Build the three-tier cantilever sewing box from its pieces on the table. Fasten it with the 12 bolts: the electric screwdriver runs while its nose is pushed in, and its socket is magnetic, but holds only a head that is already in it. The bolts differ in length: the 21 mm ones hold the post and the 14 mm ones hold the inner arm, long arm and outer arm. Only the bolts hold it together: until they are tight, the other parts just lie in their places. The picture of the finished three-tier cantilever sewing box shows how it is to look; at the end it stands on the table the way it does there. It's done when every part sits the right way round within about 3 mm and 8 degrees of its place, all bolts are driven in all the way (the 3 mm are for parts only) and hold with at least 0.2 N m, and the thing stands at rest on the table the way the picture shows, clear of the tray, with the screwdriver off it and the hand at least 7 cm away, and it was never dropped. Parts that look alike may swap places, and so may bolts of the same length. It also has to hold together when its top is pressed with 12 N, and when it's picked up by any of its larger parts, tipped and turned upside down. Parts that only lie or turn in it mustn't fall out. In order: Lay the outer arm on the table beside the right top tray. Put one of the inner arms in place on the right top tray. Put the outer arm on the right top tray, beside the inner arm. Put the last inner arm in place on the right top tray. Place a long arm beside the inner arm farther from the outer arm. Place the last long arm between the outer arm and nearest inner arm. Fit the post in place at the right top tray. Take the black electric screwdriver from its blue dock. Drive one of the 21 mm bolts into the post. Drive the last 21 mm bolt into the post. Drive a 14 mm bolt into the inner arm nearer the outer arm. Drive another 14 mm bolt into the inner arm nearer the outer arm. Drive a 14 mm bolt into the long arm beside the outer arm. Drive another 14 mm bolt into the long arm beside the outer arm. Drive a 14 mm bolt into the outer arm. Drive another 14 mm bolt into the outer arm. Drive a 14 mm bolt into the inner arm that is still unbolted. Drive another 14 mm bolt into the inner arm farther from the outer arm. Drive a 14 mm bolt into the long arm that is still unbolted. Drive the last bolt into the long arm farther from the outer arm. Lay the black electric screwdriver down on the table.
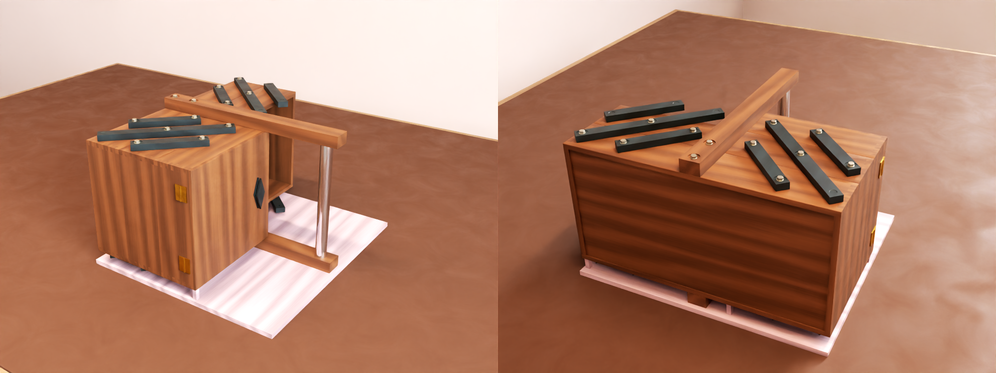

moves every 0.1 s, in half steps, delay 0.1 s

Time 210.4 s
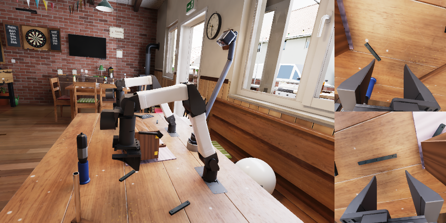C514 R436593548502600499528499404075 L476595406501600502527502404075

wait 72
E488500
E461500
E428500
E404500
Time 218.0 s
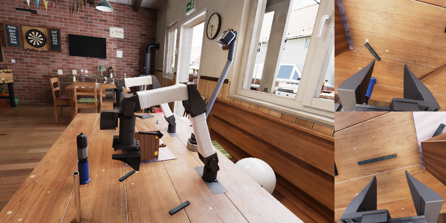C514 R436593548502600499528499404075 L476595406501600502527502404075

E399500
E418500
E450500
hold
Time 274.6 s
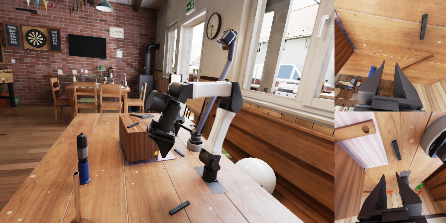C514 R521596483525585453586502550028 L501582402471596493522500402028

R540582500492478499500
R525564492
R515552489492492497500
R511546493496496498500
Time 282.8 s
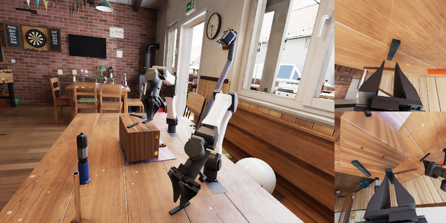C514 R481562461482583447595500468012 L516614377453580462563501423028

R495520512
R499512508
R498496504
hold
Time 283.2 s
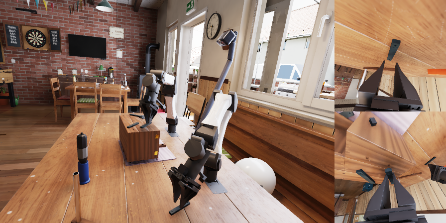C514 R481569463482586452594500467012 L516614377453580462563501423028

R496478498487504505500
hold
hold
hold
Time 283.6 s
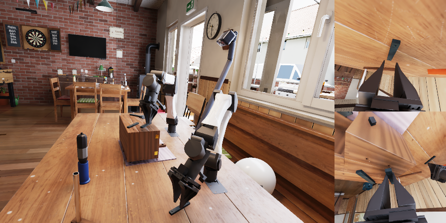C514 R481568463482584449594500467012 L516614377453580462563501423028

R496482500
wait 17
R496494498496502502500
R496510496502500500500
R497518494504500498500
R497522492
R497522492
R497524492506500499500
R497524492
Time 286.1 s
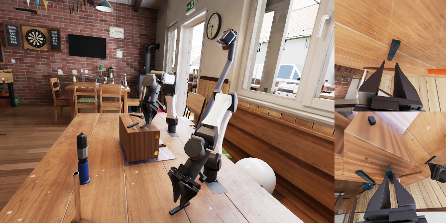C514 R481569463482585450594500467012 L516615377453580462563501423028

R497526492506500499500
R497530494508500499500
R498534498510500497500
R498534500
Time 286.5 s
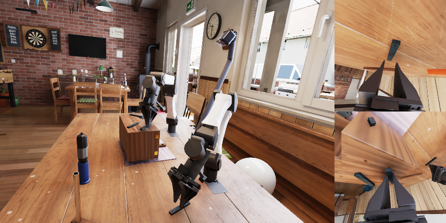C514 R481572462483586452594500467012 L516615377453580462563501423028

R498528500508500497514
R498520502506500499500
R498508500504500500500
R498502500502500500500
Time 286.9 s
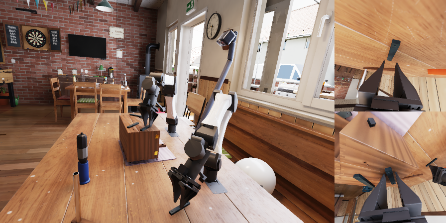C514 R481572462483586452594500467026 L516615377453580462563501423028

R498498500500500500500
R498498498
hold
hold
hold
hold
hold
hold
hold
hold
hold
hold
hold
L500510504
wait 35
L502514502
L506520501500498498500
L508528503
L508536505500496498500
L507538507
L508534505
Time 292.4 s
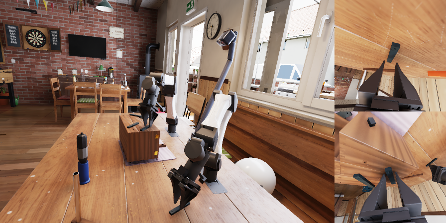C514 R481572462483586452594500467026 L516617378453580463563501423028

L504526502
hold
L502516500498498500472
hold
